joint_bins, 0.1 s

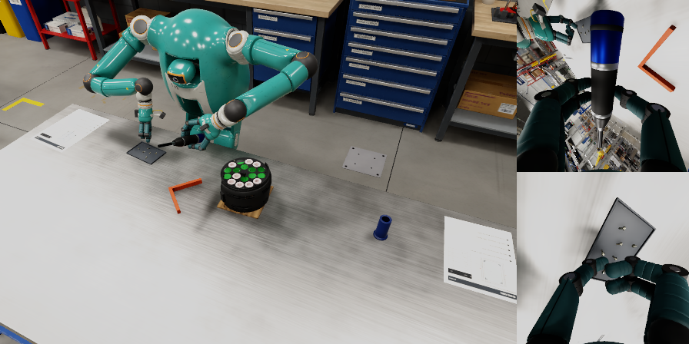R joints 55 42 -61 133 42 -101 64, 339 -93 48, 26 3 -96, 88 41 25, 0, tips 0 0 145, 12 11 108, -12 11 109. L joints 69 92 -64 110 -38 46 78, 452 216 218, 14 -76 -63, 42 62 -66, 28, tips 0 23 145, 12 -22 146, -12 -22 146. Torso joints 460. Base. Camera 1305 875 1007, -68 -31 -67, -41 91 -1

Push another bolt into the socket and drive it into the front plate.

125 123 126 128 119 128 137 0 128 128 128 128 128 128 128 128 128 135 122 124 133 101 123 128 27 128 128 128 128 128 128 128 128 128 128 128 128 128
